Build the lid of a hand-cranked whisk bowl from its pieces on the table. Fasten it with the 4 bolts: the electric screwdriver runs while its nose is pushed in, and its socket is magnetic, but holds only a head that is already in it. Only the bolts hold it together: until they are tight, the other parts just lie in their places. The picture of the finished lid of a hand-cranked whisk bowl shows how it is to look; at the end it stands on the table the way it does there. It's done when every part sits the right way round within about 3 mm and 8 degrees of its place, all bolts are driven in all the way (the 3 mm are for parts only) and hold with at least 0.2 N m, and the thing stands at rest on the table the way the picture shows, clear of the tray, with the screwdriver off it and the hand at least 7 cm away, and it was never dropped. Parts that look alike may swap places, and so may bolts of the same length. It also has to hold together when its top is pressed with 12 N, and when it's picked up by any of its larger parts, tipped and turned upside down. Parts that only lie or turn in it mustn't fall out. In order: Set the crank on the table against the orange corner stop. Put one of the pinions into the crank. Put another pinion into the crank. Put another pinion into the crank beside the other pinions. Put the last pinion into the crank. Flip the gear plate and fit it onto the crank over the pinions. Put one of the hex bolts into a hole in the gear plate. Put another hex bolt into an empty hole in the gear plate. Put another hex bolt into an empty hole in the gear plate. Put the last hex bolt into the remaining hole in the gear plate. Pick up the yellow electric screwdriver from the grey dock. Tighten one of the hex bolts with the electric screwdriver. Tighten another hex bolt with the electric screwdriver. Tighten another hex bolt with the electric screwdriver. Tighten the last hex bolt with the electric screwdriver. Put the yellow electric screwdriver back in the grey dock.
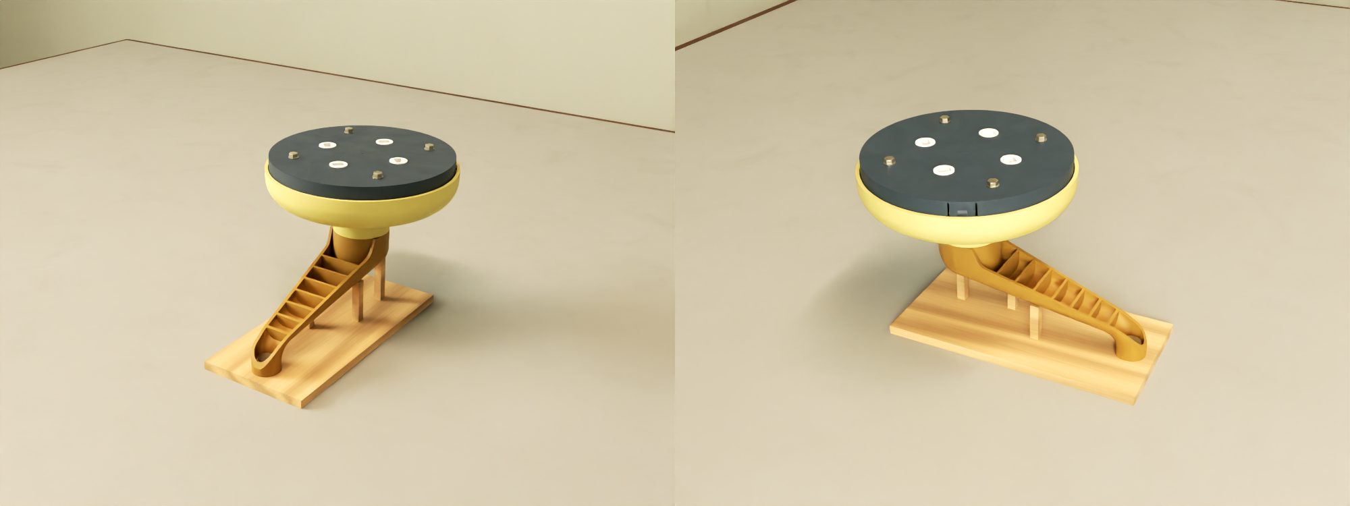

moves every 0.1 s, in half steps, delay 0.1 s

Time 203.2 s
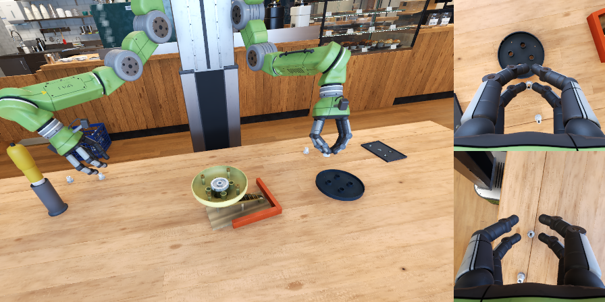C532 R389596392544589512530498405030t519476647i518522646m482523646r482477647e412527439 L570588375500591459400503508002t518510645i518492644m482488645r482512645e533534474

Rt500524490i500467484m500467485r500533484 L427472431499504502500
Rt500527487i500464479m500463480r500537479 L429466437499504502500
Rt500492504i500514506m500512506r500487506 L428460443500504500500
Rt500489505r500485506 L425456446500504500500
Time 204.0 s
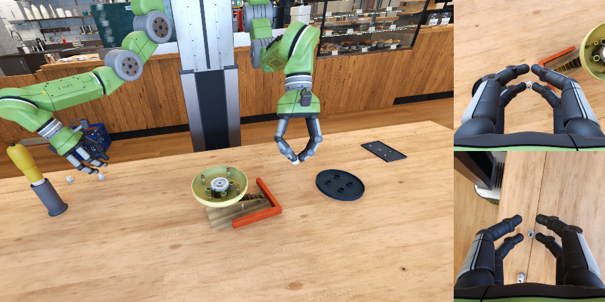C532 R389596392544589512530498405022t519481647i518519646m482519647r482481646e412527439 L534571348498591459401504513002t518510645i518492644m482488645r482512645e532528453

Re499492496 L414484457498504501500
L410494458498506501500
L407496461498506501500e472490460
L406498466496506501500
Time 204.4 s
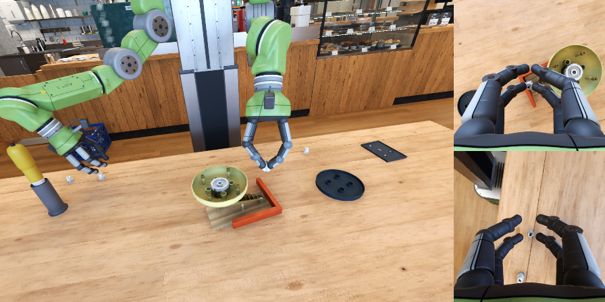C532 R389596392544589512530498405022t519481647i518519646m482519647r482480646e412526439 L514569338497591459401504516002t518510645i518492644m482488645r482512645e526525444

L404496466497506503500
L409496469497506503500
L434506479
L464518491
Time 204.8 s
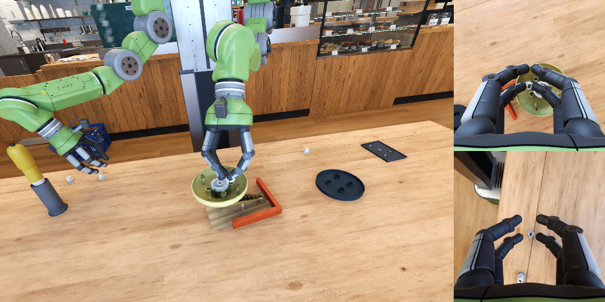C532 R389596392544589512530498405022t519481647i518519646m482519647r482480646e412527439 L496569331495590458402504520002t518510645i518492644m482488645r482512645e521523437

R502498501 L489516499
L501504502
hold
L503498503498502501500
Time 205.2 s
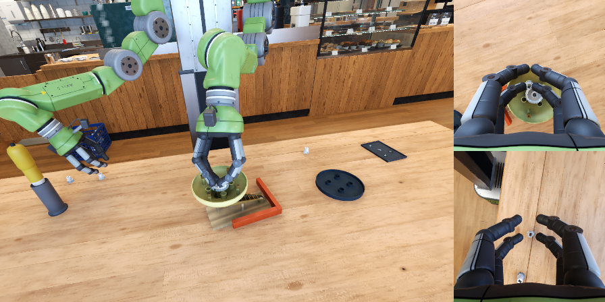C532 R389596392544589512530498405022t519481647i518519646m482519647r482480646e412527439 L494572330495590457402504520002t518510645i518492644m482488645r482512645e519523436

hold
hold
hold
hold
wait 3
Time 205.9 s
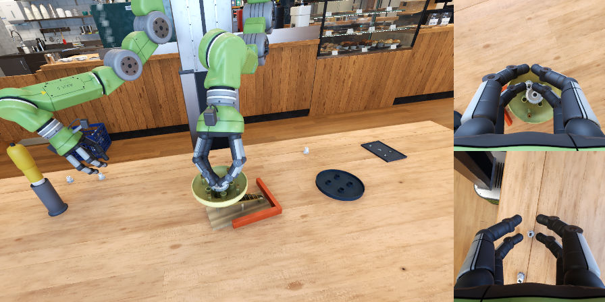C532 R389596392544589512530498405022t519481647i518519646m482519647r482480646e412527439 L494572330494590457402504521002t518510645i518492644m482488645r482512645e519523436

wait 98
L501500502
L502502499500498500500
L502506499
L504508499502498501500
L504510501
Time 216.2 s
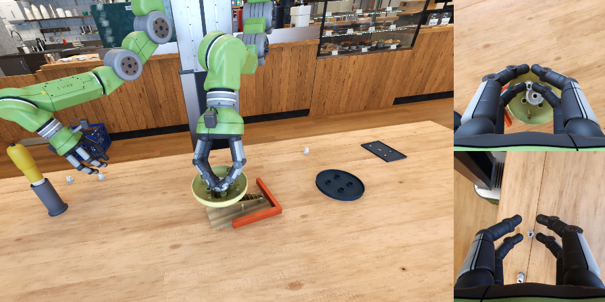C532 R389596392544589512530498405022t519481647i518519646m482519647r482480646e412527439 L494573330495590457402503519002t518510645i518492644m482488645r482512645e519523436

L504512501
L502512501
L501510502
L501508504
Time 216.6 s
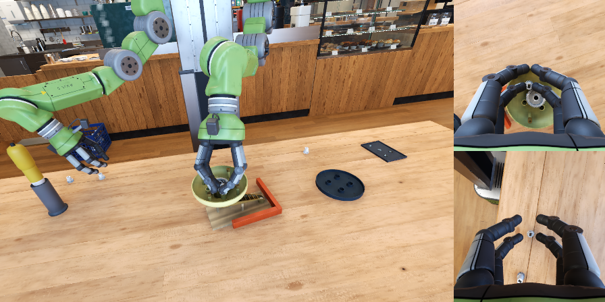C532 R389596392544589512530498405022t519481647i518519646m482519647r482480646e412527439 L494576330495591458402503519002t518510645i518492644m482488645r482512645e519523435

L501504504
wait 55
L501498504
hold
L502500506
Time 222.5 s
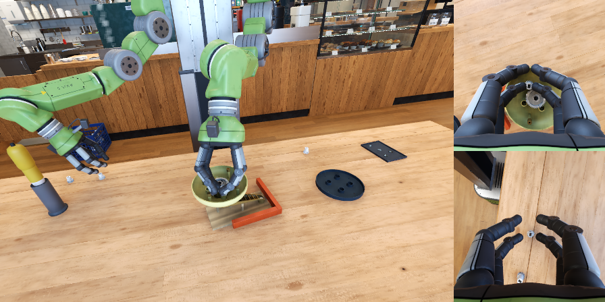C532 R389596392544589512530498405022t519481647i518519646m482519647r482480646e412527439 L494577330495590458402503519002t518510645i518492644m482488645r482512645e519523436

L502500506
hold
L501498504
hold
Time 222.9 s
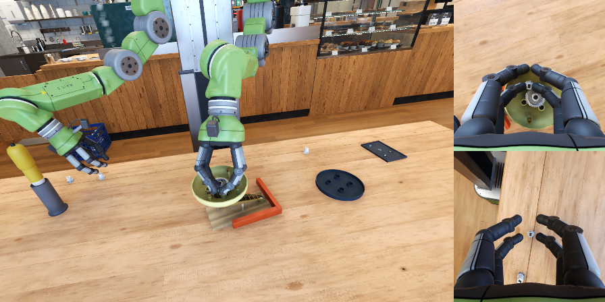C532 R389596392544589512530498405022t519481647i518519646m482519647r482480646e412527439 L494577330495590458402503519002t518510645i518492644m482488645r482512645e519524436

hold
hold
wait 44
Lt500501500i500499500m500503499r500497499
Lt500503501i500496501m500499500r500499500
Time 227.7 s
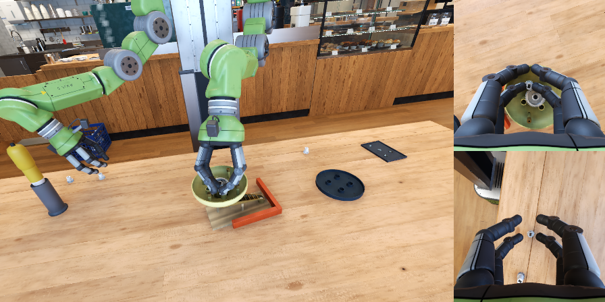C532 R389596392544589512530498405022t519481647i518519646m482519647r482480646e412527439 L494577331495590458402503519002t518510645i518492644m482488645r482512645e519524436

Lt500506502i500492502m500497501r500503501
Li500492502m500496501r500504501
Lt500504501m500496501r500504501
Li500497501m500498500
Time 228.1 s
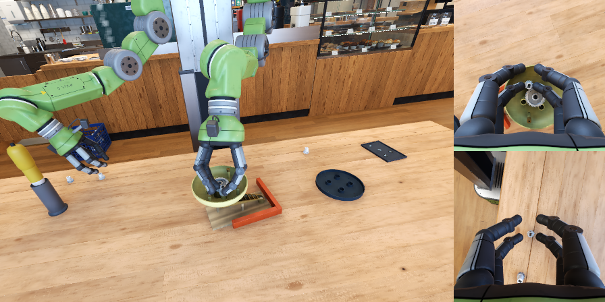C532 R389596392544589512530498405022t519481647i518519646m482519647r482480646e412527439 L494577331495590458402503519014t518515646i518485646m482485646r482515646e519524436

Lm500499500
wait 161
R502502501 L501494502
R502508501 L501488502
R502516501 L501484502
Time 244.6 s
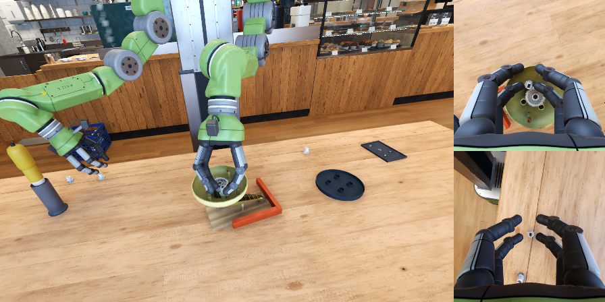C532 R389597392544589512530498405022t519481647i518519646m482519647r482480646e412527439 L494576331495590458402503519017t518517647i518483646m482484646r482517647e519523436

R504522501501500502500 L503480503
R504522501 L503476503
R502516501500500500500 L503476503
R500508500500500500500 L514478513503508497500
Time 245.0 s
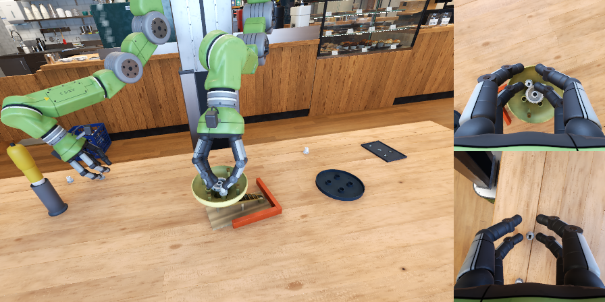C532 R389602391544589513530499405022t519481647i518519646m482519647r482480646e411529438 L494571331495590458402503519017t518517647i518483646m482484646r482517647e519522436

R501502502 L529482531508520492500t500501500
L547488551513534486500
L560492567518544481500i500499500m500499500r500501500
L568496575519550480500
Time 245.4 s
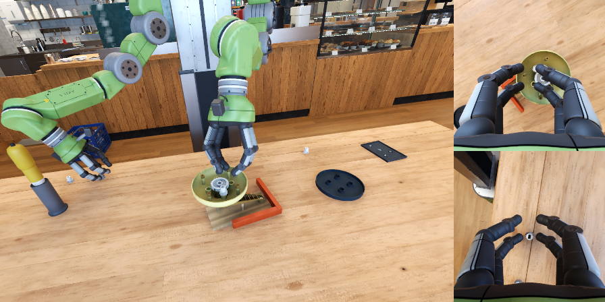C532 R389603391544589513530499405022t519481647i518519646m482519647r482480646e411529438 L501569339495593465408509537018t518517647i518483646m482483646r482517647e522522439

L571500576521552484500r500501500
L571504576520554488500i500499500r500501500
L571504576518554491500t500501500m500499500
L571508576519556495500r500501500e523508523
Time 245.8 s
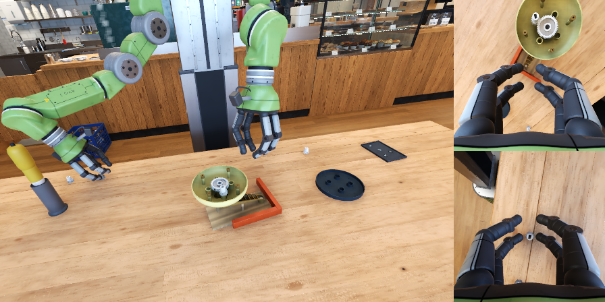C532 R389603391544589513530499405022t519481647i518519646m482519647r482480646e411529438 L514570356494598480430511571019t518518647i518482646m482483646r482518647e527523446

L571516576518556497500
L570526574517554502500i500499500m500499500
L568534573514552505500
L565544571513550509500t500501500r500501500
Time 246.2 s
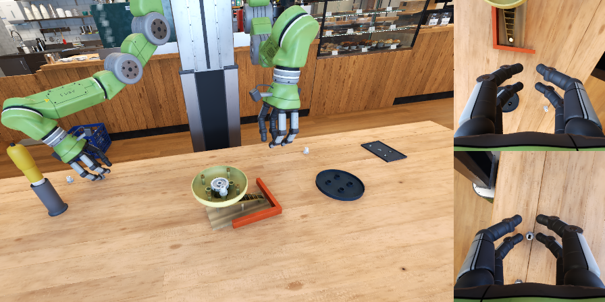C532 R389602391544589513530499405022t519481647i518519646m482519647r482480646e411529438 L530575374489599496469501595021t518518647i518481646m482481646r482518647e533526454

L563550570511548511500
L565550569508548514500
L565548571507550517500
L565540571503550520500
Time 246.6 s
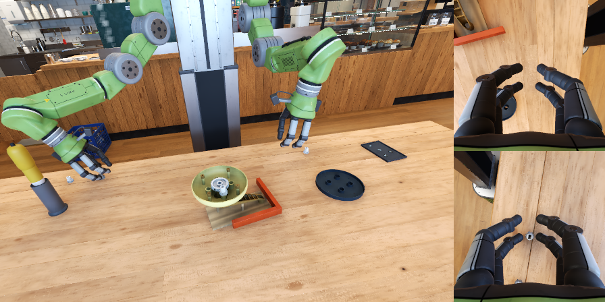C532 R389603391544589513530499405022t519481647i518519646m482519647r482480646e411529438 L542586391478597508506493600022t518519647i518481646m482481646r482519647e537529459

L566534573500550523500
L568528575498548523500e522494504
L570524574497548526500
L553524556498540521500e525484491
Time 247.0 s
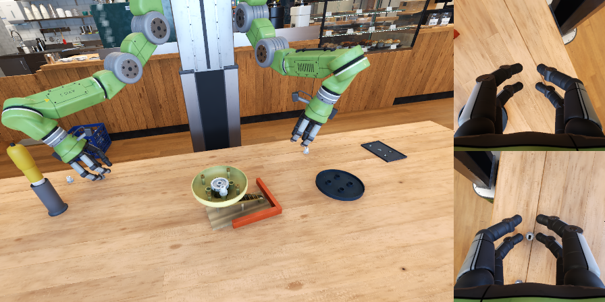C532 R389602391544589513530499405022t519481647i518519646m482519647r482480646e411529438 L556591408465592517543500591022t518519647i518481646m482481646r482519647e541528460

L530528533501524512500
L512520513
L504510505500502500500
hold
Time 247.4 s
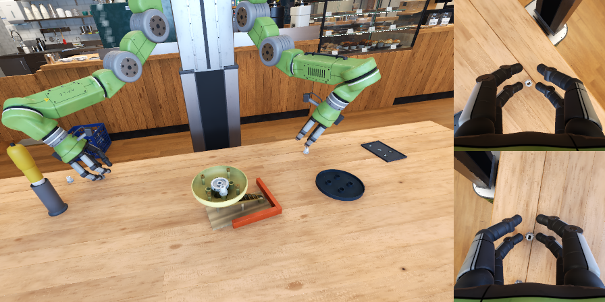C532 R389603391544589513530499405022t519481647i518519646m482519647r482480646e411528438 L559595413461589522552502585022t518519647i518481646m482481646r482519647e544528459

L501498502499500498500
hold
hold
hold
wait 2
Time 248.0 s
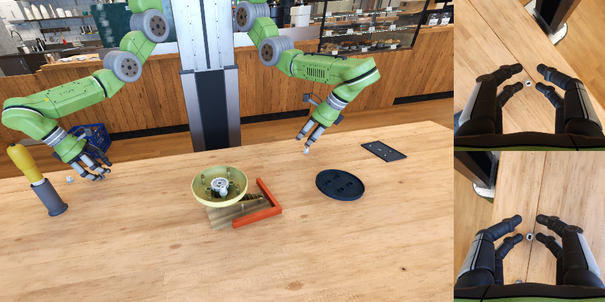C532 R389602391544589513530499405022t519481647i518519646m482519647r482480646e411528438 L559595413462590521552502585022t518519647i518481646m482481646r482519647e544528459

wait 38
Rt500501500m500499500
Rt500504499i500495499m500494498r500505499
Rt500506498i500491498m500491497r500508498
Rt500506498i500491497m500491497
Rr500505499
Rt500503500i500497499m500496499r500504499
